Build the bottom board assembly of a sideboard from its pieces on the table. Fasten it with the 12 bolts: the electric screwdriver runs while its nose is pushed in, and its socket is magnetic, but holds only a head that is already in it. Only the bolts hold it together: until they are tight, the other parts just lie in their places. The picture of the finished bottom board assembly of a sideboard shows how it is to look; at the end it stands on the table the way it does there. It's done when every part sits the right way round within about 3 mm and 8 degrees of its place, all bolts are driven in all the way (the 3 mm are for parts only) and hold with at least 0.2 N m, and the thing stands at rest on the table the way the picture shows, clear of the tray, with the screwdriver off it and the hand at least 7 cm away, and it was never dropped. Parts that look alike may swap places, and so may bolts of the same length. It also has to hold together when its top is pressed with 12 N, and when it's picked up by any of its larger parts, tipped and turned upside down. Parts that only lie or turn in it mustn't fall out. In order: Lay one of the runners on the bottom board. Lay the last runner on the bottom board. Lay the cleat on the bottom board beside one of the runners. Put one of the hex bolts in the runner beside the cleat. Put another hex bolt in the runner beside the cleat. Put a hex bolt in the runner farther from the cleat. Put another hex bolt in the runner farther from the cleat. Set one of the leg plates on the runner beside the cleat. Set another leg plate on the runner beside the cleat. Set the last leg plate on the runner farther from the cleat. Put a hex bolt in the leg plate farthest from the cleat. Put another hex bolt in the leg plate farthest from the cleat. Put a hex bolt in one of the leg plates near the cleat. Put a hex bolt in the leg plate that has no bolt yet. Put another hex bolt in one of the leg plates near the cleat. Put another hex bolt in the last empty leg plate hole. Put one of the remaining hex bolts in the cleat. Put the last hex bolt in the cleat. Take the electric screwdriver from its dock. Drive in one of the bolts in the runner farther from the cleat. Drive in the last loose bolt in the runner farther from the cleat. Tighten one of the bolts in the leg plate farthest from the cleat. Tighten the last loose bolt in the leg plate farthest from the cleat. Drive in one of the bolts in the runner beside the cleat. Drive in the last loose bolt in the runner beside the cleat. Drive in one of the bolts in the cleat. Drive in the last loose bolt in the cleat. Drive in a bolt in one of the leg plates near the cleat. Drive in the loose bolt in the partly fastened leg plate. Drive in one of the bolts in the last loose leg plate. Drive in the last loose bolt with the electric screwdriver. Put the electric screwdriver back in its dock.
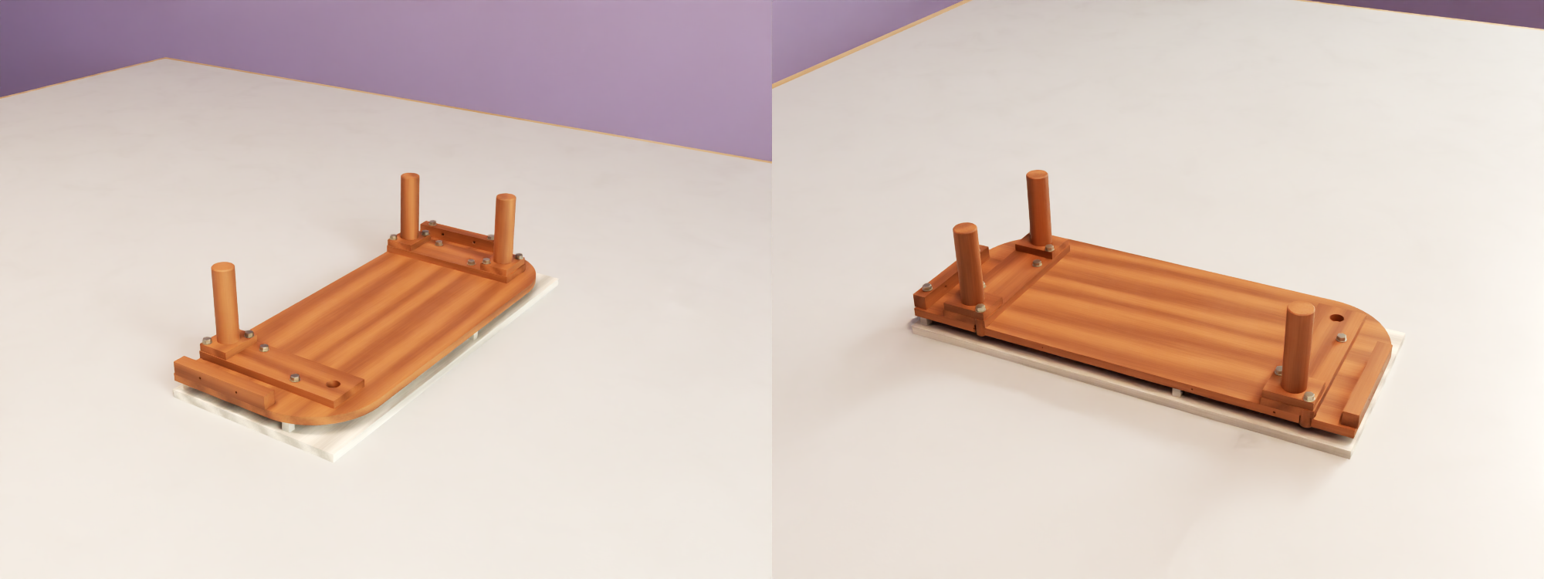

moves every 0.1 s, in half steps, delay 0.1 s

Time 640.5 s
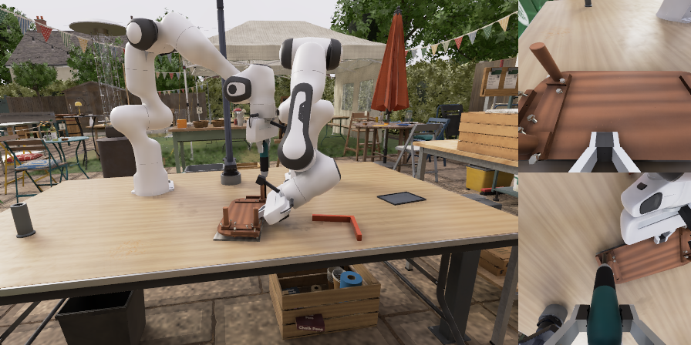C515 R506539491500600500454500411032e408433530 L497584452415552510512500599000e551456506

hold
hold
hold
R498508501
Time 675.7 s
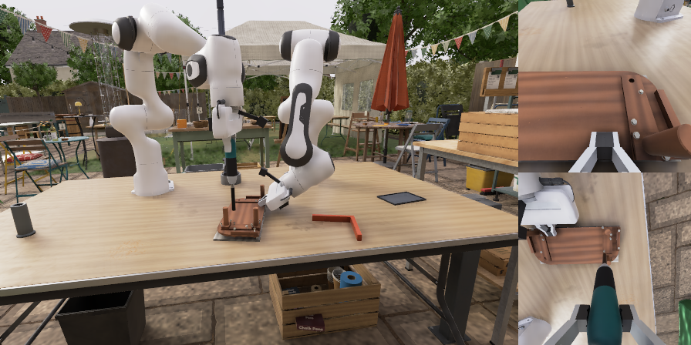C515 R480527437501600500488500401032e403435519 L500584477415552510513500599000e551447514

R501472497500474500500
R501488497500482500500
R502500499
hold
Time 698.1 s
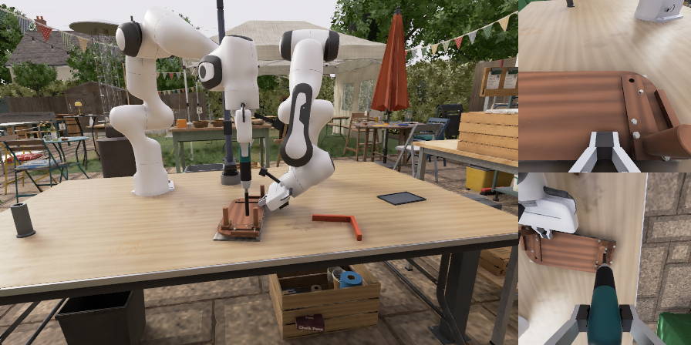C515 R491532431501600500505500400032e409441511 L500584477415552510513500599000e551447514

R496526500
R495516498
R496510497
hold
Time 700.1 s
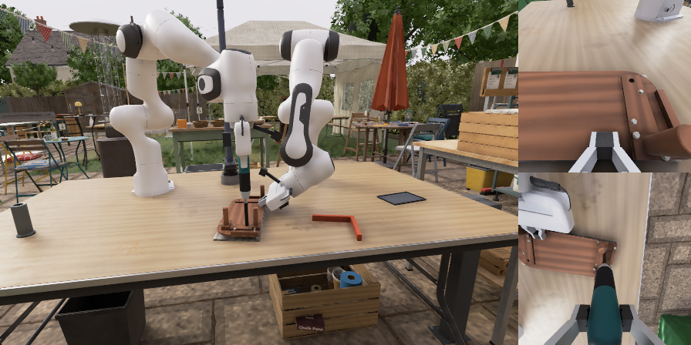C515 R490538431501600500505500400032e410442509 L500584477415552510513500599000e551447514

hold
R503500501
hold
hold
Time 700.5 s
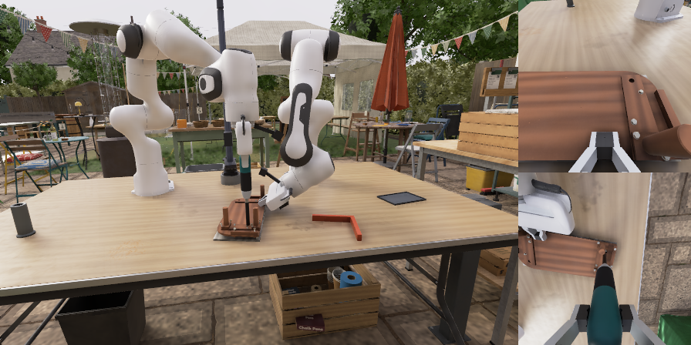C515 R491538431501600500505500400032e411442509 L500584477415552510513500599000e551447514

R500502500
hold
hold
hold
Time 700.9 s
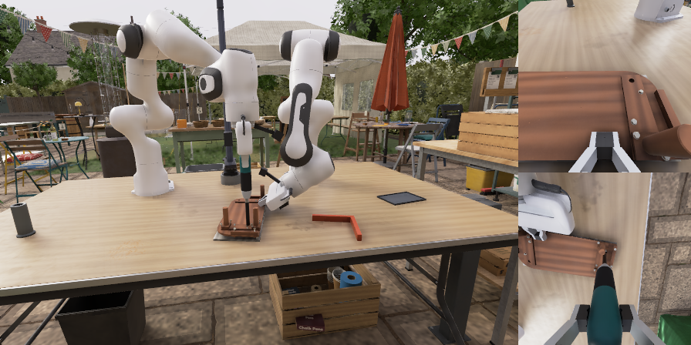C515 R491538431501600500505500400032e411443509 L500584477415552510513500599000e551447514

hold
hold
hold
hold
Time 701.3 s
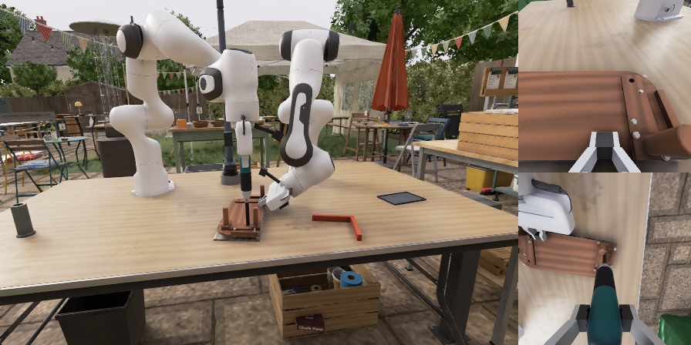C515 R491538431501600500505500400032e411443509 L500584477415552510513500599000e551447514

hold
hold
hold
hold
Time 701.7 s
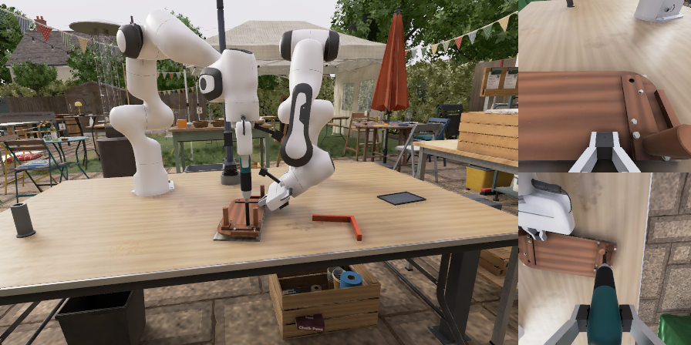C515 R491538431501600500505500400032e411443509 L500584477415552510513500599000e551447514

hold
R501500497
R500500496
R501498497
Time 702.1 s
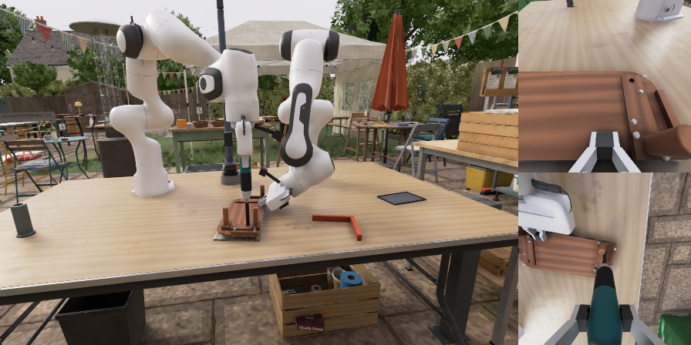C515 R491538431501600500505500400032e411443509 L500584477415552510513500599000e551447514

R503498501
R502498503
hold
R497498502
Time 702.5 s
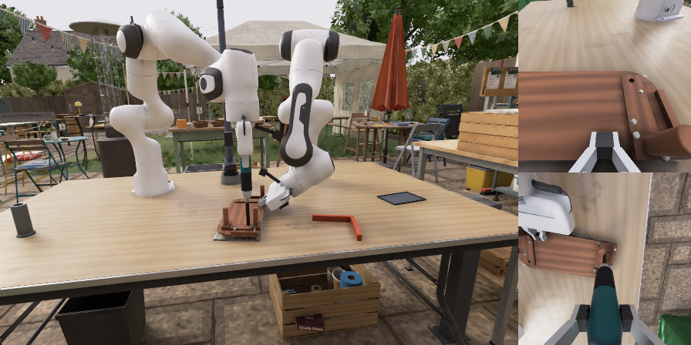C515 R491538431501600500505500400032e411443509 L500584477415552510513500599000e551447514

hold
R497500499
R498500497
R501500497
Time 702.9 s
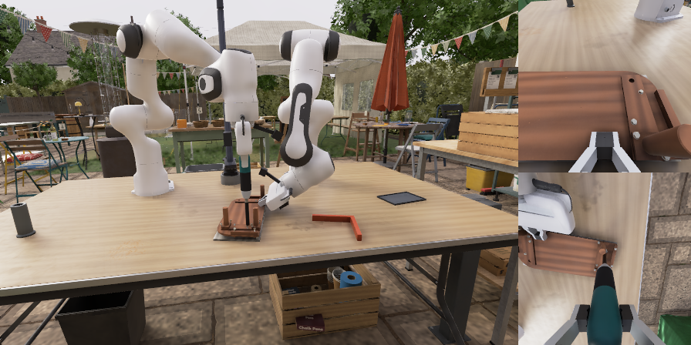C515 R490538431501600500505500400032e410442509 L500584477415552510513500599000e551447514

hold
hold
R503500501
hold
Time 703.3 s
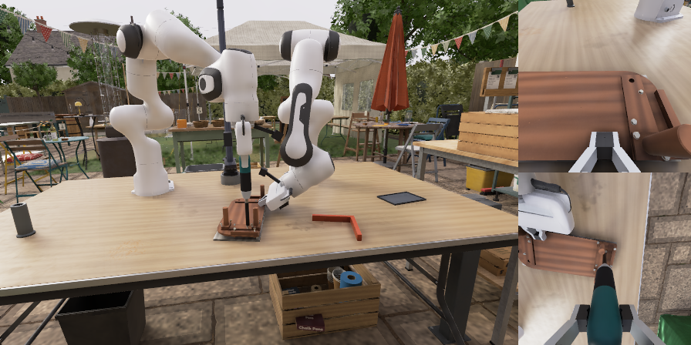C515 R490538431501600500505500400032e410442509 L500584477415552510513500599000e551447514

R501500502
R498500501
hold
hold
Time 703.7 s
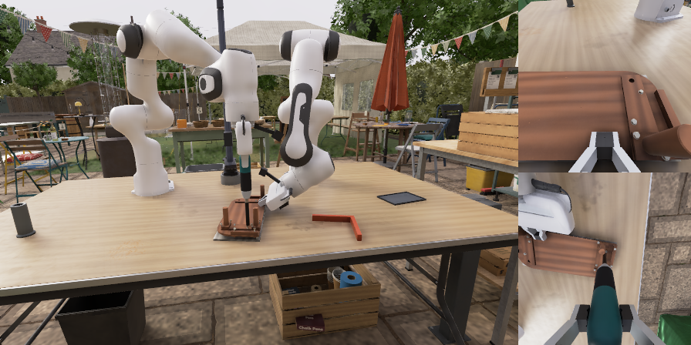C515 R491538431501600500505500400032e411442509 L500584477415552510513500599000e551447514

hold
hold
hold
hold
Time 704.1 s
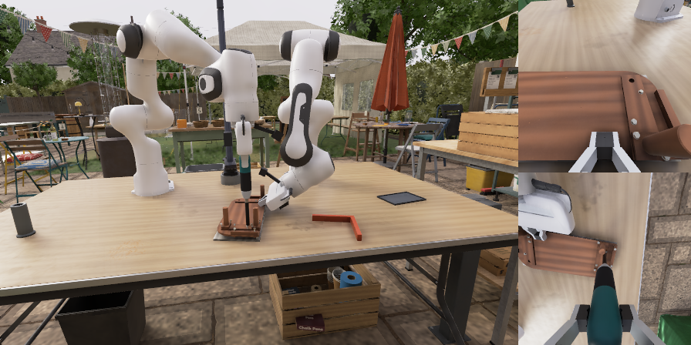C515 R490538431501600500505500400032e410442509 L500584477415552510513500599000e551447514

hold
hold
hold
hold
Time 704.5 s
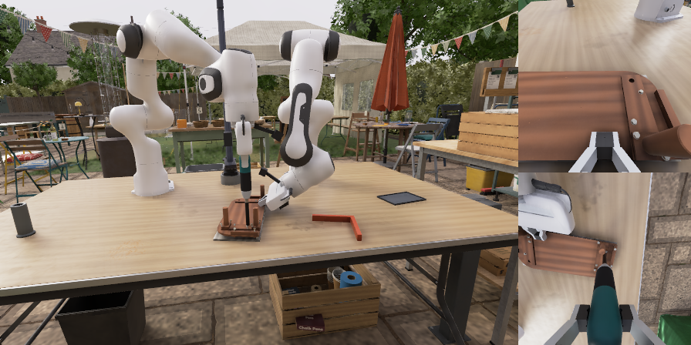C515 R490538431501600500505500400032e410442509 L500584477415552510513500599000e551447514

hold
hold
hold
hold
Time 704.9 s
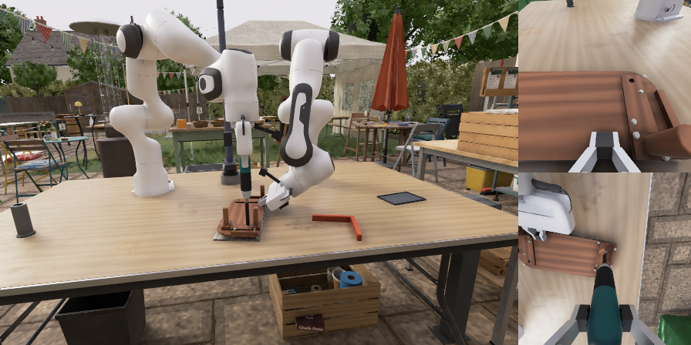C515 R490538431501600500505500400032e410442509 L500584477415552510513500599000e551447514

hold
R500498500
R502494499
R502484499
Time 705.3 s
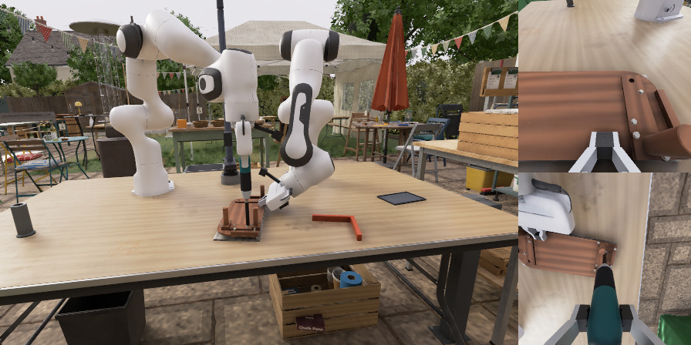C515 R490538431501600500505500400032e410442509 L500584477415552510513500599000e551447514

R499472498
R499452498
R500436500
R501436502
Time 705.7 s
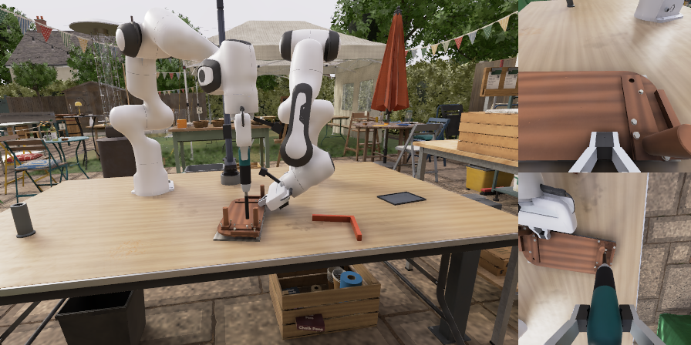C515 R490531431501600500505500400032e409441510 L500584477415552510513500599000e551447514

R500450500
R500474500501500502500
hold
hold
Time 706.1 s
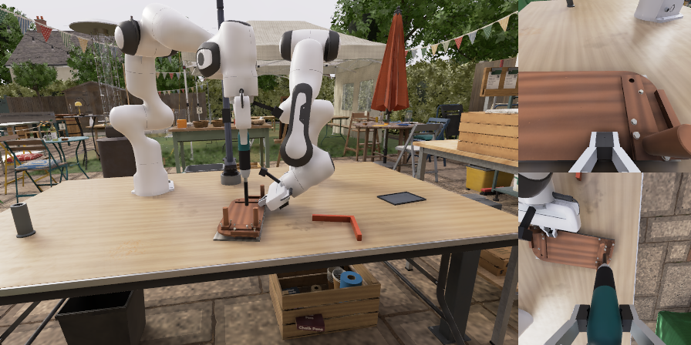C515 R490522431501600500505500400032e408439512 L500584477415552510513500599000e551447514

hold
hold
hold
hold
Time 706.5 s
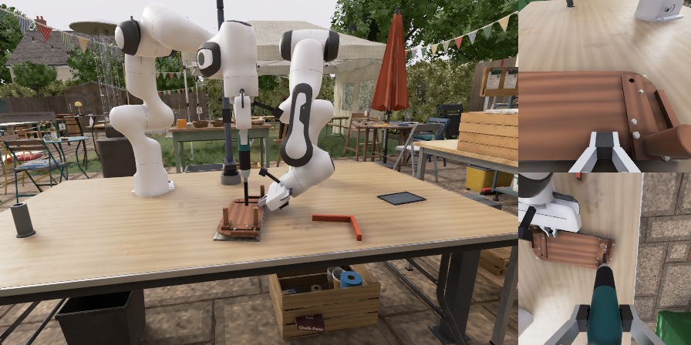C515 R490523431501600500505500400032e408439512 L500584477415552510513500599000e551447514

hold
hold
hold
hold
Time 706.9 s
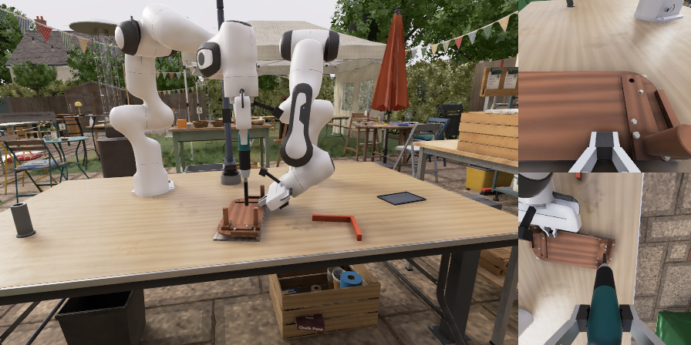C515 R490523431501600500505500400032e408439512 L500584477415552510513500599000e551447514

hold
hold
hold
hold
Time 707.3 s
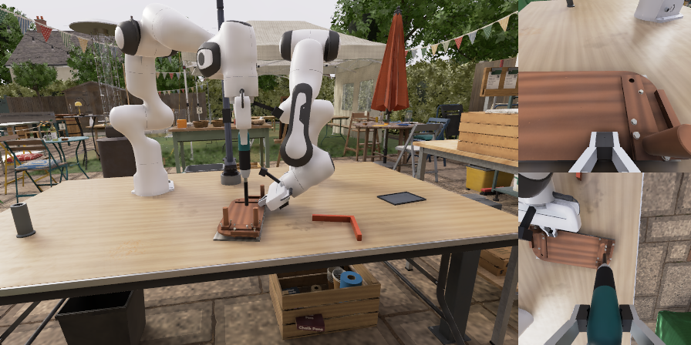C515 R490523431501600500505500400032e408439512 L500584477415552510513500599000e551447514

hold
hold
hold
hold
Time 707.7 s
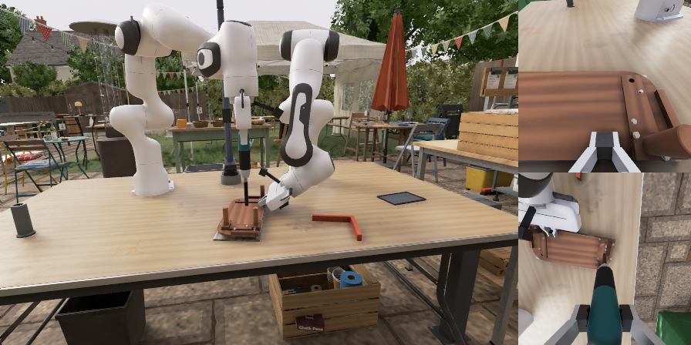C515 R490523431501600500505500400032e408439512 L500584477415552510513500599000e551447514

R500502500500502500500
R500506500500506500500
R500510500500510500500
R500512500500512500500
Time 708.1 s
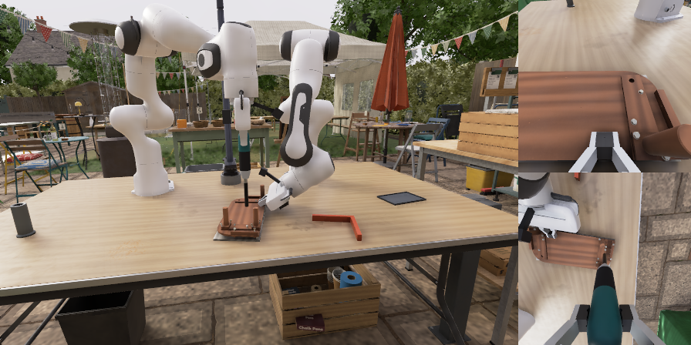C515 R490524431501600500502500400032e408439512 L500584477415552510513500599000e551447514

R500512500500510500500
R499510498500510500500
R499510498500510500500
R500510500500510500500
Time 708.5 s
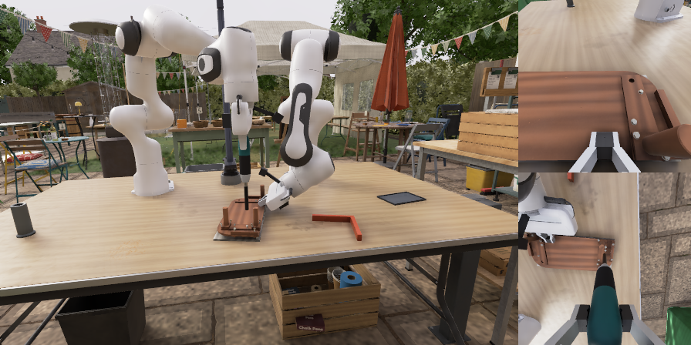C515 R490526431501600500494500400032e409440512 L500584477415552510513500599000e551447514

R501512502500510500500
R502510499500510500500
R500510500500510500500e509502504
R500510500500510500500
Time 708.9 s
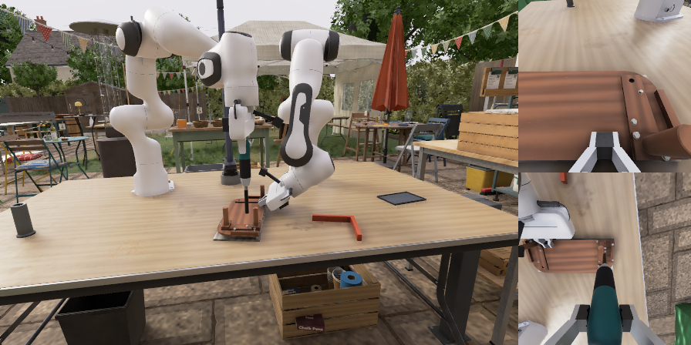C515 R490529431501600500487500401032e409440511 L500584477415552510513500599000e551447514

R500508500499510498500
R499510498500512500500
R500510500500512500500
R501510502500508500500
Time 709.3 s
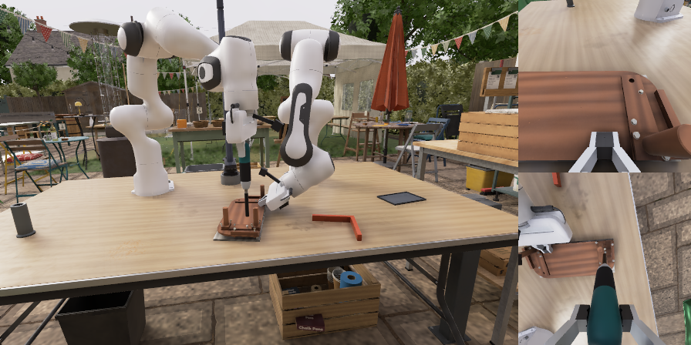C515 R490531431501600500479500402032e410441512 L500584477415552510513500599000e551447514

R500510500500506500500
R500510500500506500500
R500510500500508500500
R500510500500506500500
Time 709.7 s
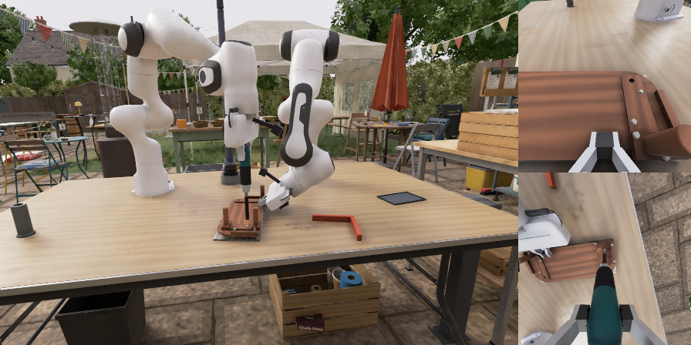C515 R490533431501600500473500404032e411441511 L500584477415552510513500599000e551447514

R499510498500504500500
R499510498
R497510499
R497508499
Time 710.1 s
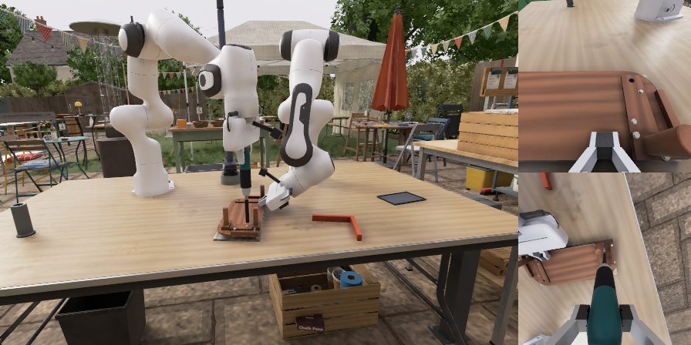C515 R490536431501600500471500404032e411442511 L500584477415552510513500599000e551447514

R499506498
hold
R500502500
R498500501
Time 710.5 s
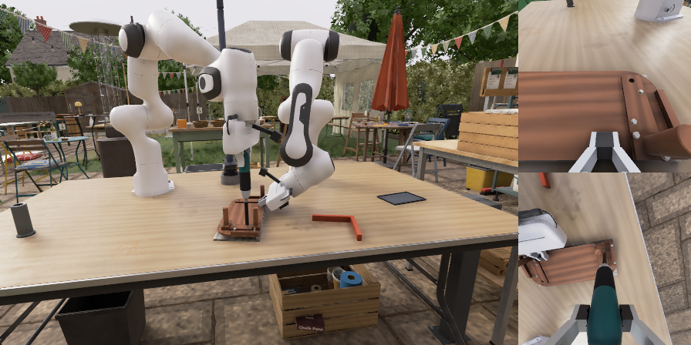C515 R490537431501600500471500404032e412442510 L500584477415552510513500599000e551447514

R497500499
hold
R498500497
R501500497
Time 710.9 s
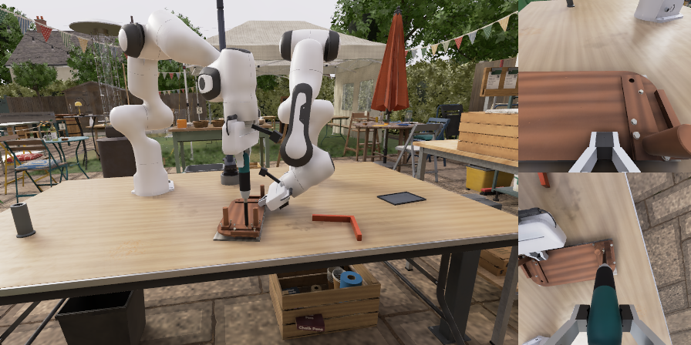C515 R490538430501600500471500404032e412442510 L500584477415552510513500599000e551447514

R501500497
R502500499
R501500502
hold
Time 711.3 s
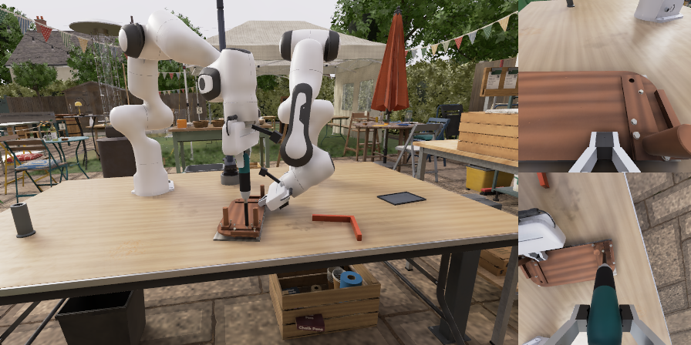C515 R490538430501600500471500404032e412442510 L500584477415552510513500599000e551447514

R499500503
hold
R501500502
R504500503
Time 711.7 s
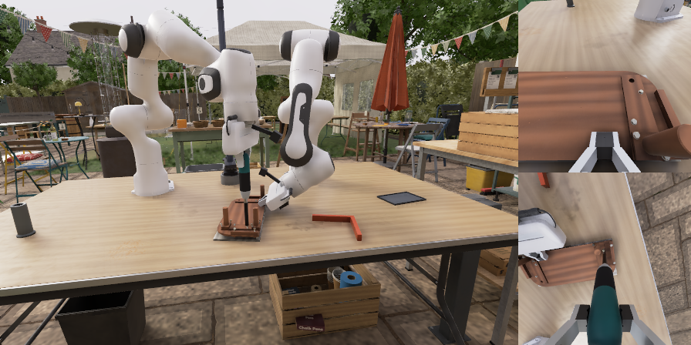C515 R490538430501600500471500404032e412442510 L500584477415552510513500599000e551447514

hold
R504500503
hold
hold
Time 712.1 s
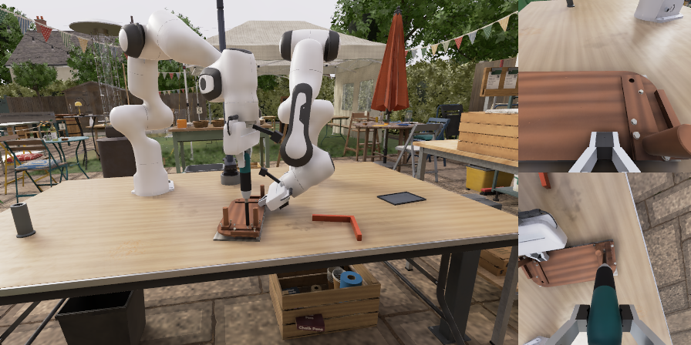C515 R490538431501600500471500404032e412442510 L500584477415552510513500599000e551447514

R499502498
hold
hold
hold
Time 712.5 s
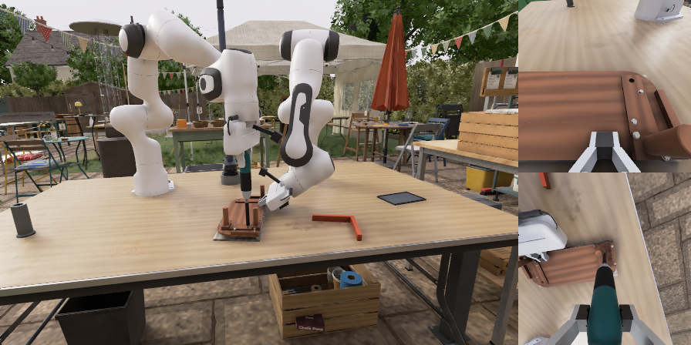C515 R490538431501600500471500404032e412442510 L500584477415552510513500599000e551447514

hold
hold
hold
hold
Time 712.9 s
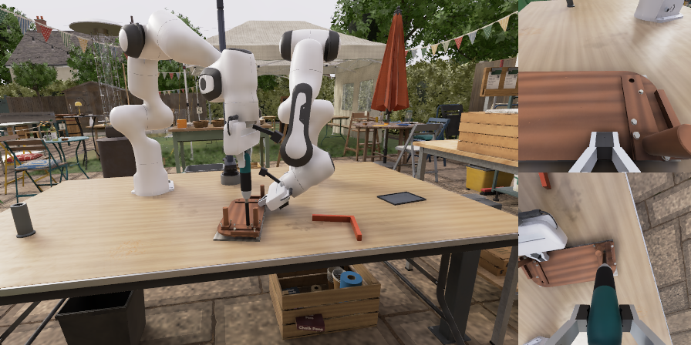C515 R490538431501600500471500404032e412442510 L500584477415552510513500599000e551447514

hold
hold
hold
hold
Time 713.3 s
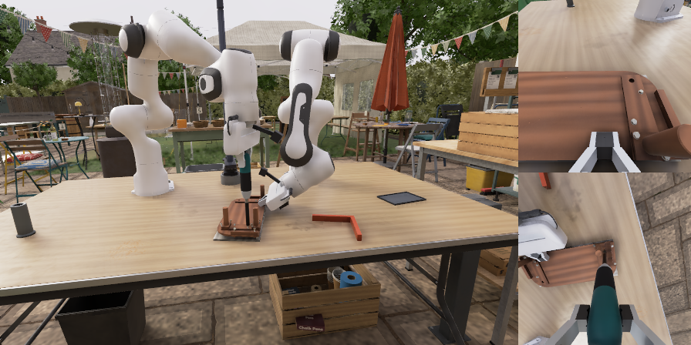C515 R490538431501600500471500404032e412442510 L500584477415552510513500599000e551447514

hold
R502502499
R503500496
hold
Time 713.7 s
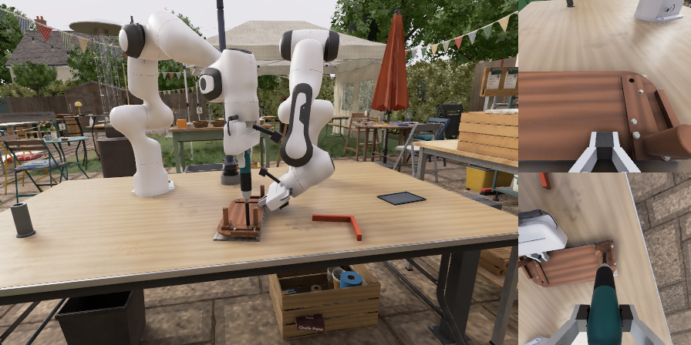C515 R491538431501600500471500404032e412442510 L500584477415552510513500599000e551447514

R503500501
R502500503
R500500504
R499500503
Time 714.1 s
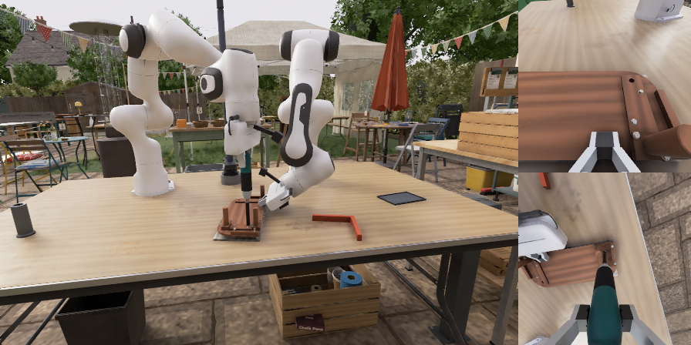C515 R491538431501600500471500404032e412443510 L500584477415552510513500599000e551447514

R498500501500500500500
hold
R499500498
R498500497
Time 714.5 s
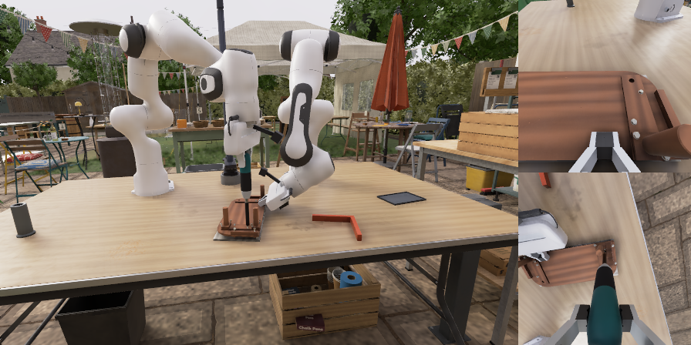C515 R491538431501600500471500404032e412442510 L500584477415552510513500599000e551447514

R500500496
R503500496
R504500500
hold
